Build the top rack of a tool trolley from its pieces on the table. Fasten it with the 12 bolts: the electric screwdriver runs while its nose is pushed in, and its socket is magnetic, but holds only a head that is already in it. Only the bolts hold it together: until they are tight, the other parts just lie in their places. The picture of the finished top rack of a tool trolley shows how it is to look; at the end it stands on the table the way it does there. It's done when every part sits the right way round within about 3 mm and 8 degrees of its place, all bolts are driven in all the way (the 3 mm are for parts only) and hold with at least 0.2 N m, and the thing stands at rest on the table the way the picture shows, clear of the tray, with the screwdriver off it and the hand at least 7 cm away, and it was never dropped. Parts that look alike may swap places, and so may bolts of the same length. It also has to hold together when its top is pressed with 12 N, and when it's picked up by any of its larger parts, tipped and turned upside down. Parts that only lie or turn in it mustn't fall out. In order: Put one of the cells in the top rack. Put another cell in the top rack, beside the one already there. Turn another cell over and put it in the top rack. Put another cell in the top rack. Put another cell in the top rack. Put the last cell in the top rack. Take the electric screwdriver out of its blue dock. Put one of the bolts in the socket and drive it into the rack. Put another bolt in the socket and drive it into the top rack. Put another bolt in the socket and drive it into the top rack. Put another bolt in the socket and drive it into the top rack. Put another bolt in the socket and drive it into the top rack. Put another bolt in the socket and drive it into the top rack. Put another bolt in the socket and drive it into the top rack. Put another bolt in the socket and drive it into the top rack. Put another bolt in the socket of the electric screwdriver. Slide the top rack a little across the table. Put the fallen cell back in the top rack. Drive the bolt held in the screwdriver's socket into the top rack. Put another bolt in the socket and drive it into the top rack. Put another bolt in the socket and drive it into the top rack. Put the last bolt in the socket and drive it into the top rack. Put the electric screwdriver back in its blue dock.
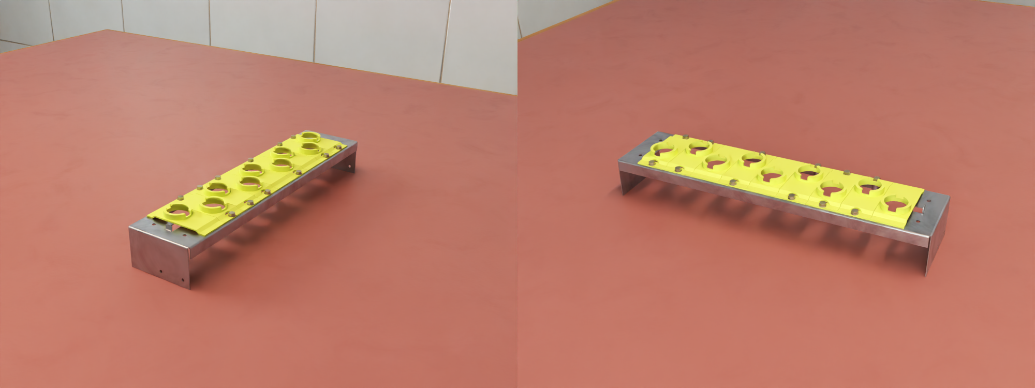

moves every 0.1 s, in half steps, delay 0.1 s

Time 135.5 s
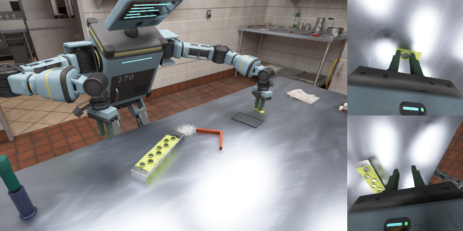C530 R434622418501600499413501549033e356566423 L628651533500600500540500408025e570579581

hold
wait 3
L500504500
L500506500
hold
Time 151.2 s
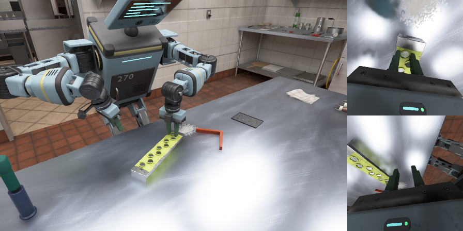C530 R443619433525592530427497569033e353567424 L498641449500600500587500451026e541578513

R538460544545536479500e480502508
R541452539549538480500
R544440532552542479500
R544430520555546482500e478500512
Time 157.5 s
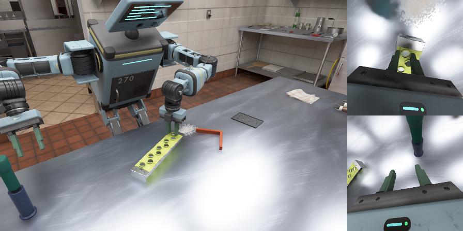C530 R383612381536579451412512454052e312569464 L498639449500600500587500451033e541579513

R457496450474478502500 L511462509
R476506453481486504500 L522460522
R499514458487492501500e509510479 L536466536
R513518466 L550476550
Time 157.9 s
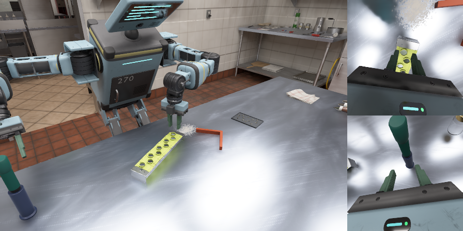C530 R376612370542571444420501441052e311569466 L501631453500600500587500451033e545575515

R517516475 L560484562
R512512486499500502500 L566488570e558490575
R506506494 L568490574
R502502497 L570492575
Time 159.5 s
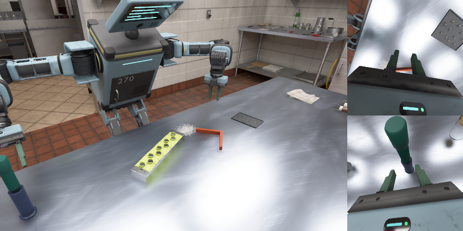C530 R379616365543570443420500440052e313570461 L554622508500600500587500451033e571570582

L500500500
L500500500
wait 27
R501500498
R504500491
R508500481
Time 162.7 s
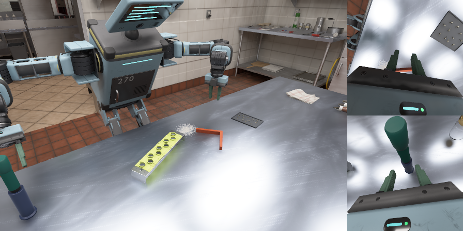C530 R379616365543570443420500440052e313570461 L554622508500600500587500451033e571570583

R513500473
R517500468
R521500468
R522500471
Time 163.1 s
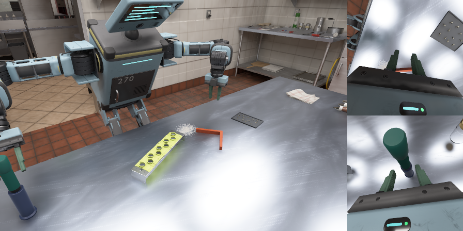C530 R381616359543570443420500440052e316571455 L554622508500600500587500451033e571570583

R519500474
R513500480
R508500488
R503500495
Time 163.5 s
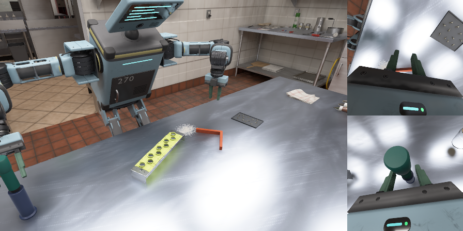C530 R385616354543570443420500440052e320571450 L554622508500600500587500451033e571570583

hold
hold
R500500500500500500460
R500500500500500500460
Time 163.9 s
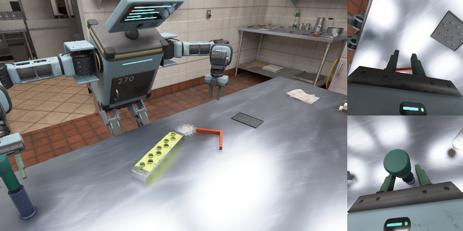C530 R386616353543570443420500440052e321571449 L554622508500600500587500451033e571570583

R500500500500500500460
R500500500500500500463
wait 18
R500496500
R500490500
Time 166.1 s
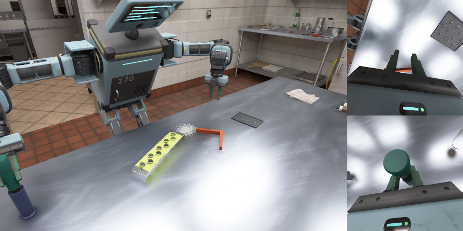C530 R386616353543570443420500440029e321571449 L554622508500600500587500451033e571570583

R500476500
R500460500
R500442500
R502430501
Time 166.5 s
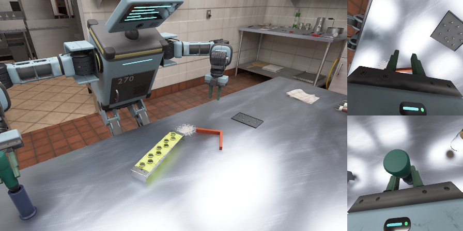C530 R386611353543571443420500440029e321571449 L554622508500600500587500451033e571570583

R502422501
R501416498
R500418500
R500424500
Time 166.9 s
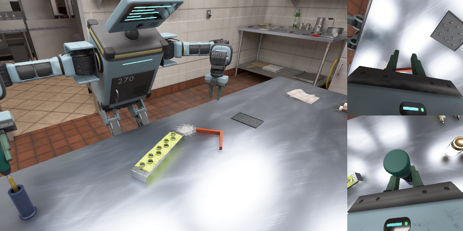C530 R386595353543571443420500440029e322570448 L554622508500600500587500451033e571570583

R501444498
R500466500
R502484501
hold
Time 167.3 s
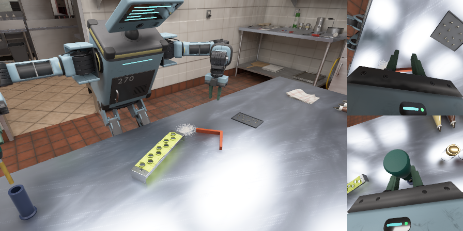C530 R386582353543571444420500440029e323569446 L554622508500600500587500451033e571570583

hold
R500498500
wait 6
B500501500
B500506500
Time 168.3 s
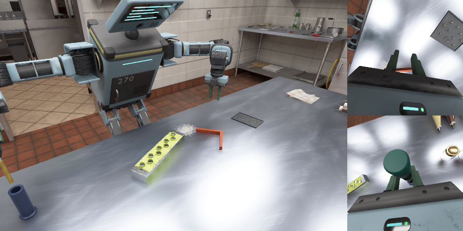C530 R386582353543570443420500440029e324569446 L554622508500600500587500451033e571570583

B500514500
B500521500
B500525500
B499524500
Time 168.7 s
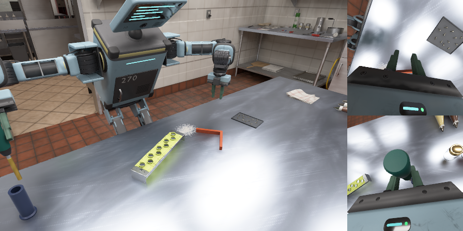C530 R391582357543570443420500440029e328569449 L559622512500600500587500451033e575570586

B499518500
B500509500
hold
hold
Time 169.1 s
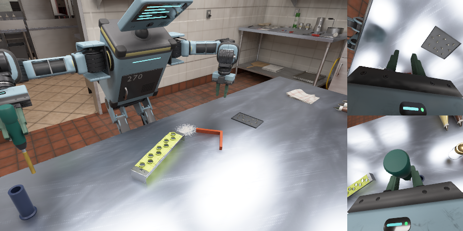C530 R397581362543570443420500440029e334569454 L565622516500600500587500451033e581570591

hold
hold
hold
hold
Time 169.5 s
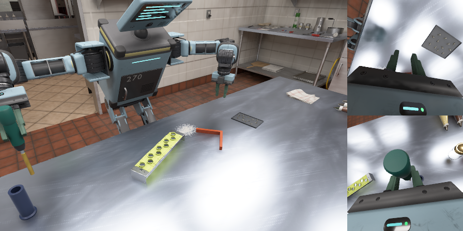C530 R396582361543570443420500440029e334569454 L564622516500600500587500451033e581570591

hold
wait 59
R505498503500498500500 L504502498
R513500509501494503500 L511506491500504500500
R531502518503488507500 L523512479500508500476
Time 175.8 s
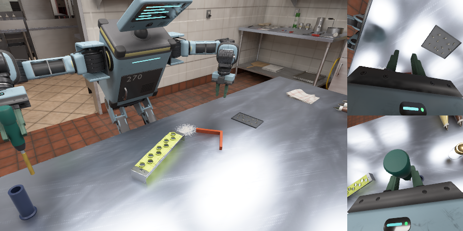C530 R397582361543571444421500439029e334569454 L565622516500600500587500451033e581570591

R555504529505478511500 L542520466500510500500
R573506539507468514500 L557528454500514500500
R586508548509462516500 L568532445500518500500
R592508554510458514500 L573536441498520499500
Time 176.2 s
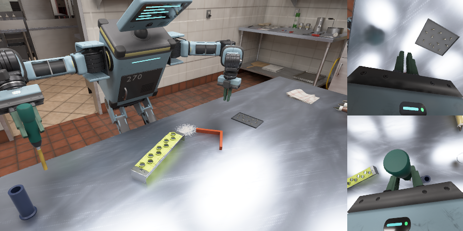C530 R408583367546576453431497427029e338568450 L573626508500600501583501444008e582572585

R592508557509456511500 L572538442498520499500e496510445
R593506555508456510500 L562540450498516499500
R593504555506456506500 L548540465498512499500
R596506557508454503500e552494465 L531540479499508497500
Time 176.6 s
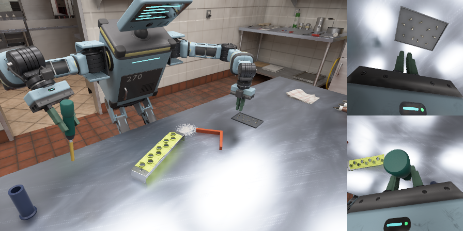C530 R428585379550583475459497409029e348568441 L588634496500600501575501433008e581575573

R598504558507452500500 L514530490
R599502557506452499500 L503518495
R595504556505452496500e567500468 L500508500500500500500
R593500555506454492500
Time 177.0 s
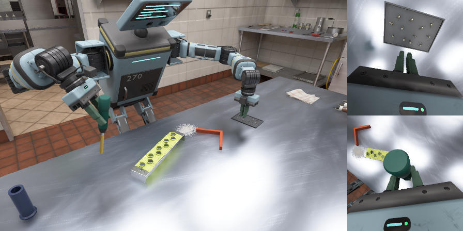C530 R450586392554584498494501400029e361567433 L592641493500600501572500431008e580578569

R592502554505456489500 L500500500
R590506556505456489500e569508476
R590502553504456486500
R587498551504460483500
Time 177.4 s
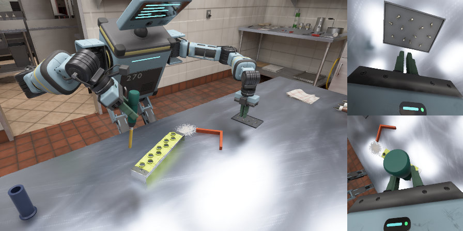C530 R470588404556580521529504404029e375568427 L592641493500600501572500431008e580578569

R580496549502464482500
R566504542503470485500e557510494
R544500527502480489500
R526498515502490494500
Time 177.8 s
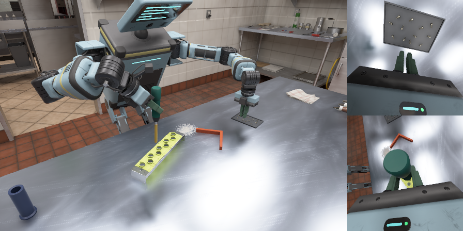C530 R488588414557573538555501417029e390572425 L592641493500600501572500431008e580578569

hold
R502498501
hold
hold
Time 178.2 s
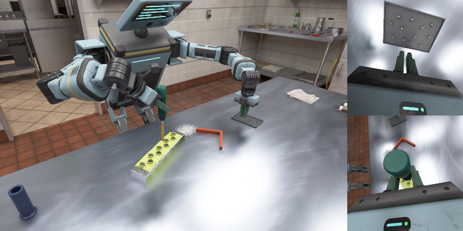C530 R491588416557571542559500419029e394572425 L592641493500600501572500431008e580578569

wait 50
L502500501500496500500
L503500499500488500500
L506500499499474497500
L508500498498460496500
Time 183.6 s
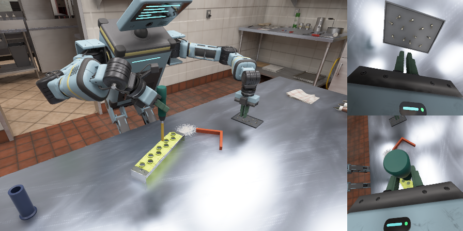C530 R491588416557571541559500419029e393572425 L592641493500600501575500434008e580578569

L511500498499448494500
L514500497499438494500
L514502497499434494500e499496494
L514502497496432495500
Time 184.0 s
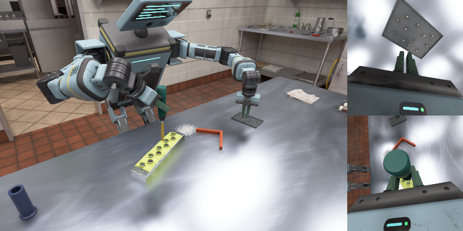C530 R491588416557571541559500419029e393572425 L595641493504600501594496467008e580579568

L514500497494432494500
L514500500496432495500
L516500498494432494500
L515500496494432494500e499496494
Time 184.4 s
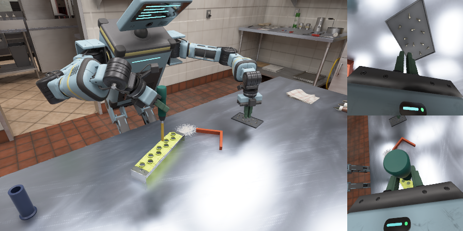C530 R491588416557571541559500419029e393572425 L598642492508600501598492518008e579579567

L514500497494434494500
L514498497493438493500
L514502497493438493500
L514502497492436494500
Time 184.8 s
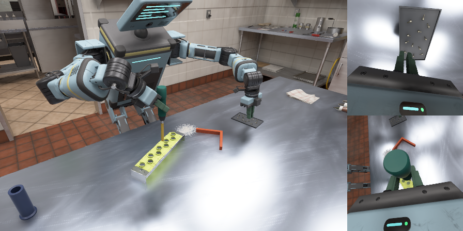C530 R491588416557571541559500419029e393572425 L601642491512599501577490563008e579579566

L514500497490434493500
L516500498488432492500e499498497
L514502497487434494500
L514506497489440495500
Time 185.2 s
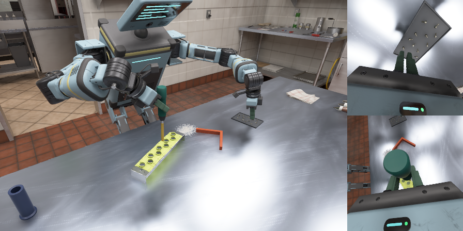C530 R491588416557571541559500419029e393572425 L604642491517599501536493593008e579580565

L512514501492450494500
L507518500493464496500
L506520499495478497500
L503520499498490499500
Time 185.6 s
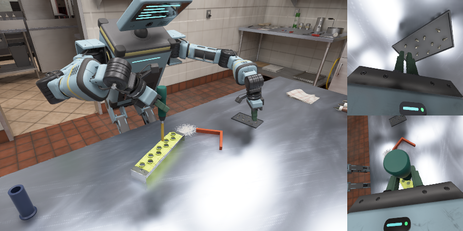C530 R491588416557571541559500419029e393572425 L607645490520598502498499600008e578582564

L500514500
hold
L500500500
hold
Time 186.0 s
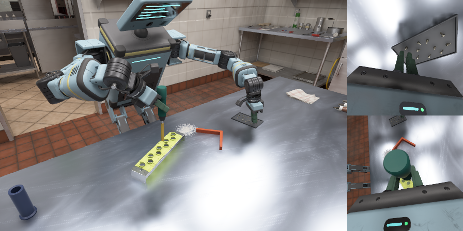C530 R491588416557571541559500419029e393572425 L607648490521598502494500600008e578583564

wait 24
L500502500500504500500
L503504499500512500500
L504508498500516500500
L502510497500514500500
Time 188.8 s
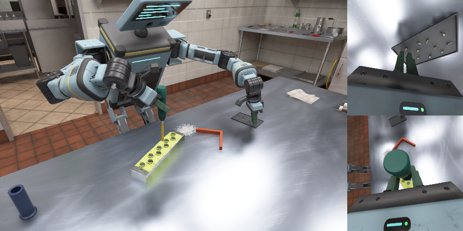C530 R491588416557571541559500419029e393572425 L607648490521598501498499600008e578583564

L499512497500510500500
L499510502
L499508502e503496502
L499508502
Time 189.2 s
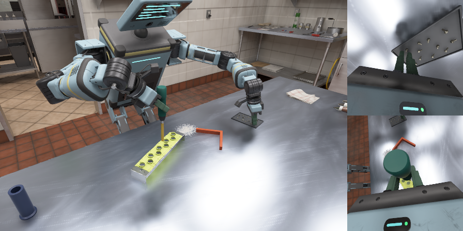C530 R491588416557571541559500419029e393572425 L608650490521598499506499600008e578584564

hold
L498506499
hold
hold
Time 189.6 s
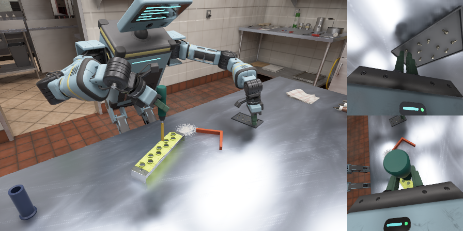C530 R491588416557571541559500419029e394573424 L608651490521598499505500600008e578584564

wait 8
L497502501
L496500499
hold
hold
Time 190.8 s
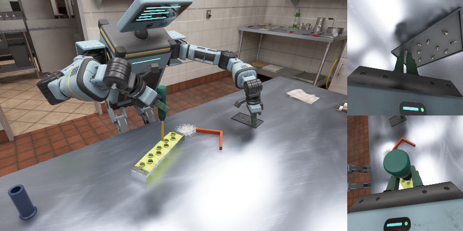C530 R491588416557571541559500419029e394573424 L607651489521598499506499600008e578584564

L500502500500500500503
L500502500500500500503
L500502500499502502496
hold
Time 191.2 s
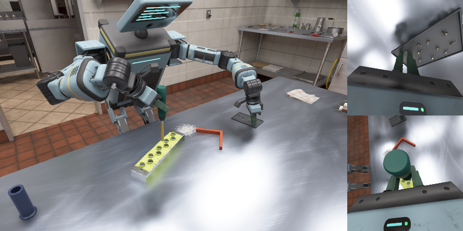C530 R491588416557571541559500419029e394573424 L607651490521598499506500600011e578584564

L501502503500500500500
hold
hold
L502502501500500500495
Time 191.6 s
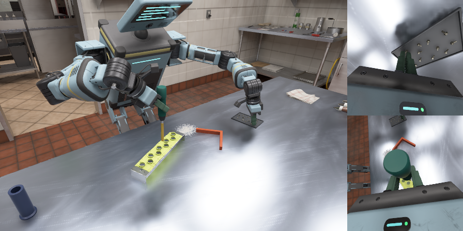C530 R491588416557571541559500419029e394573424 L607651489520598498506500600004e578584565

hold
hold
hold
hold
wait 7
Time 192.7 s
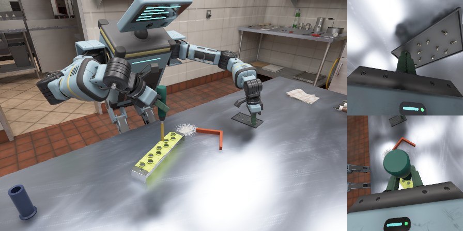C530 R491588416557571541559500419029e394573424 L607651490520598499506500600001e578584565

hold
hold
hold
hold
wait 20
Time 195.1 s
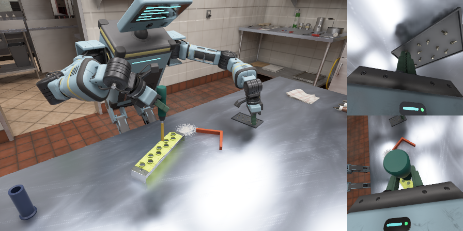C530 R491588416557571541559500419029e394573424 L607651490520598499506500600001e578584565

hold
hold
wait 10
Re509522501
Re518538502
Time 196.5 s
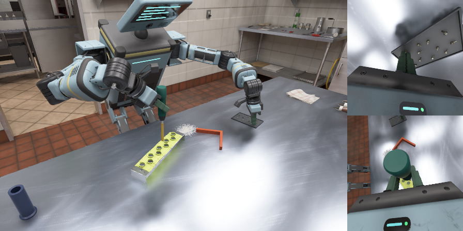C530 R491588416557571541559500419029e394573424 L607651490520598498506500600001e578584565

Re519540503 L500502500
Re519538503
Re521538504
Re524536507
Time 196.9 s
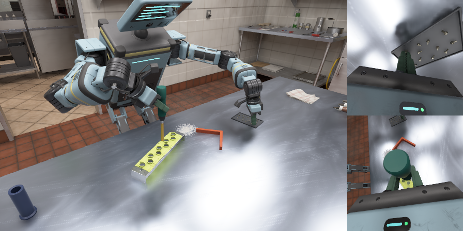C530 R491588416557571541559500419029e398581425 L607651490520598499506500600001e578583565

Re528536509
Re529536510
Re532534509
Re534532511
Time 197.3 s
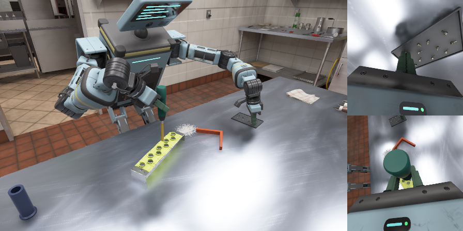C530 R491588416557571541559500419029e403589427 L607651490520598499506500600001e578583564

Re534530513
Re534526513
hold
hold
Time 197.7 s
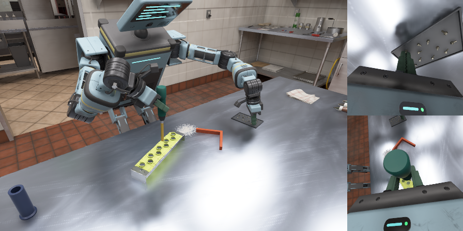C530 R491588416557571541559500419029e411596429 L607651490520598499506500600001e578583565

hold
hold
hold
hold
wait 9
